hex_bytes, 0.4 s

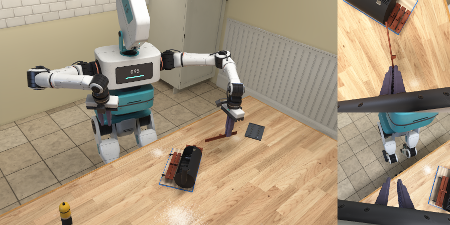R -236 835 1156, 0 95 33, 100 1 -2, 21. L 361 958 1277, 1 100 -1, -42 1 91, 3. Base. Camera 1094, 3 55 83, 100 -6 0

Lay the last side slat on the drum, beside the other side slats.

8269768E96E6A50A77D67B1B92C72580080A488FFF800800800
